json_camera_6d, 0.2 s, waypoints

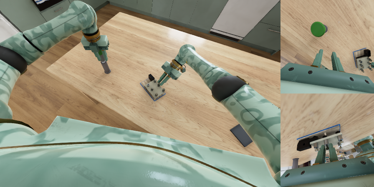R 128 -69 636, -55 68 50, 50 74 -45, 13. L -210 -197 563, 0 45 89, 100 0 0, 29. Base. Camera 602, 0 -46 -89
{"right": {"position": [0.128, -0.069, 0.636], "rotation": [0.671, -0.004, 0.742, 0.503, 0.737, -0.451], "gripper": 0.013}, "left": {"position": [-0.210, -0.197, 0.563], "rotation": [0.000, -0.891, 0.455, 1.000, -0.002, -0.002], "gripper": 0.029}, "base": [0.000, 0.000, 0.000]}

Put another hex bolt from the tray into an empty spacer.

{"right": {"position": [0.128, -0.069, 0.638], "rotation": [0.671, -0.005, 0.741, 0.503, 0.738, -0.450], "gripper": 0.004}, "left": {"position": [-0.210, -0.197, 0.563], "rotation": [0.000, -0.891, 0.455, 1.000, -0.002, -0.002], "gripper": 0.029}, "base": [0.000, 0.000, 0.000]}
